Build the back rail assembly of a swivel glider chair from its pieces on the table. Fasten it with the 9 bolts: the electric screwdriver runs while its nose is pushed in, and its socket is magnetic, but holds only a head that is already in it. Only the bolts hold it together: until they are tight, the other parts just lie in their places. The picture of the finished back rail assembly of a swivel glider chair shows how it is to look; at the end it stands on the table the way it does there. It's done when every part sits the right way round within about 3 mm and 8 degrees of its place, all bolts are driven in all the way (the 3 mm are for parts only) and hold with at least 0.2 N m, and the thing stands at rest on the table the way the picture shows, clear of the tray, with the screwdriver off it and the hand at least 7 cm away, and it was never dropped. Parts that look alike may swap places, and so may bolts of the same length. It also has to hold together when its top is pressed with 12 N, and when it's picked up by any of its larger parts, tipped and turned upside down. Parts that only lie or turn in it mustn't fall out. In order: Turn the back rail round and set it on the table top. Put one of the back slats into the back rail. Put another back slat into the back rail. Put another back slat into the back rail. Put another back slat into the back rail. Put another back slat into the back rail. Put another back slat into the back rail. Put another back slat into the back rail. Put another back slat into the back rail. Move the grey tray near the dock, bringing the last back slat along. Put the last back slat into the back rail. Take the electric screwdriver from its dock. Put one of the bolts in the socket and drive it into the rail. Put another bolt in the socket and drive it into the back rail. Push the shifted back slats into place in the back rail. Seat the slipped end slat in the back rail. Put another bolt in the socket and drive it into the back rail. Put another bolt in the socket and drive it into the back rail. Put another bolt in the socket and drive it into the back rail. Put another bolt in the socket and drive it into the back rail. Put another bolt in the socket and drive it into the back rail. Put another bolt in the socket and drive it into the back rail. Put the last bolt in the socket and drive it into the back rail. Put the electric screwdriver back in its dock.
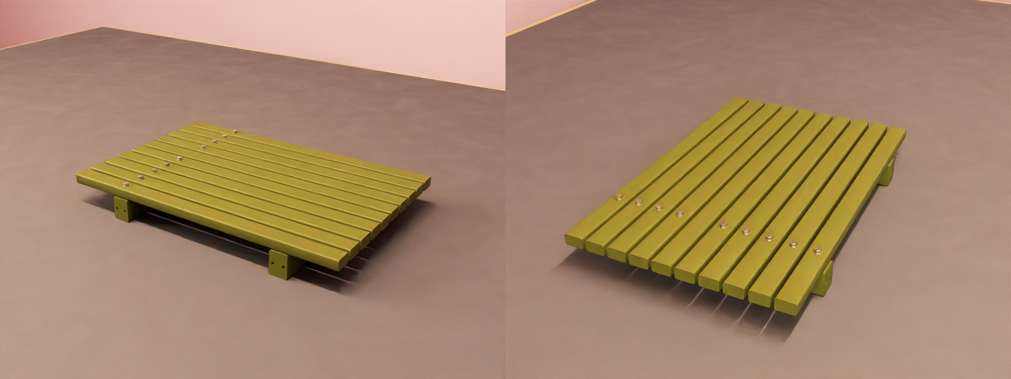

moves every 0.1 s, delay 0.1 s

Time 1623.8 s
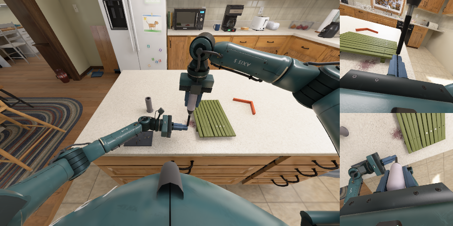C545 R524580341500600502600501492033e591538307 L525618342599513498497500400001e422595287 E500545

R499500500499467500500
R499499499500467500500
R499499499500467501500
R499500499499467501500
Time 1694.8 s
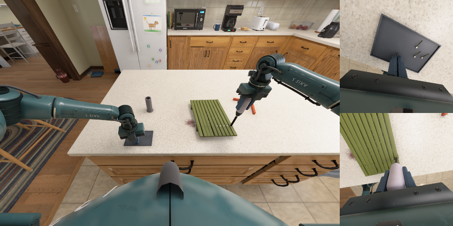C545 R590597355499600502600501503033e619549285 L457639332500600500598500520002e401545301 E500545

R500503500 L500499500499500500500
R500491500 L501489500499501499500
R499479500 L506479501498505497500
R492472498500503500500 L517479501494516490500
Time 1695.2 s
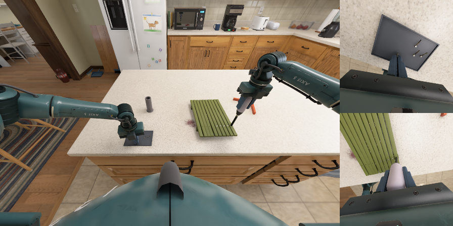C545 R590593354499600501600501503033e619547285 L458634332502600499599498517002e399543300 E500545

R482472496500507500500 L527486501491527483500
R471481495500510500500 L533493501490532479500
R463488493500513500500 L536495502492532476500
R460492491500514500500 L536494502495531473500
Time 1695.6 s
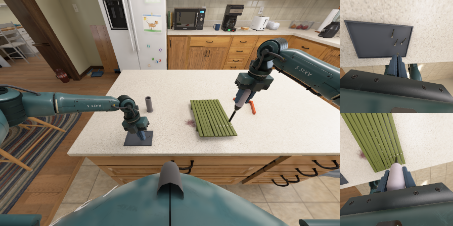C545 R581585353499600502600501492033e618545287 L469630332522596482595475482002e401546300 E500545

R459492491500514500500 L536493502499530471500
R459492491500514500500 L537493502503527469500
R461492492500514500500 L536494503507524467500
R461491492500515500500e485488514 L536493503511521466500
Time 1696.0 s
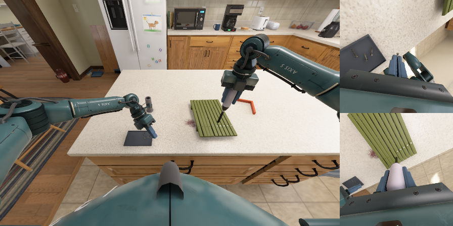C545 R562581348500600502595501468033e611545294 L487627333554577466555437444002e407561301 E500545

R462491493499515500500 L535493504514518466500
R461491492500514500500e481490515 L537492505518514466500
R461493492500514500500e481488514 L538492506521510466500
R460491492500514500500e479484514 L538490508524505467500
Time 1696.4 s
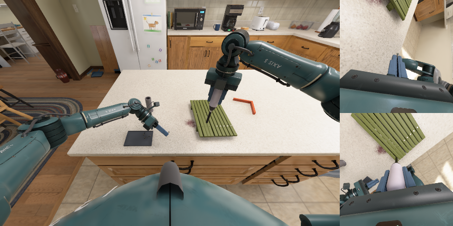C545 R545577345501600502586500449033e603539300 L503622335579552467507439421002e412574298 E500545

R460490491500514501500 L537489509527501469500
R462492491500514501500 L537491510530497472500
R466493493500513500500 L537492510531494475500
R474494495500509500500 L531492508528492480500
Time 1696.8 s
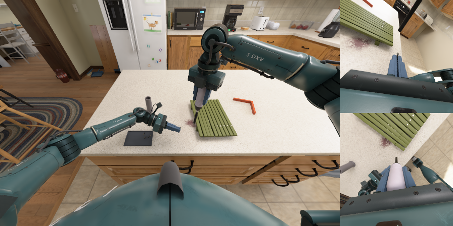C545 R530575342500600502575501434033e596536305 L517619339595528483491473404002e416585294 E500545

R483495496500506500500 L523494505523492485500
R491497497 L513496503513495492500
R497499499500501500500 L505499501504498497500
hold
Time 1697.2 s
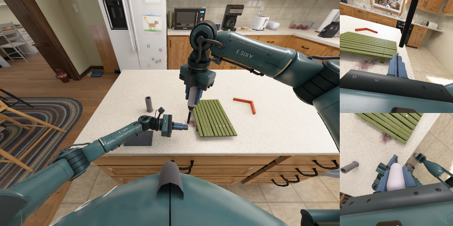C545 R524574341501600501570501428033e590535307 L525617341599513497497500400002e422595287 E500545

hold
hold
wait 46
R502501501
R504503502
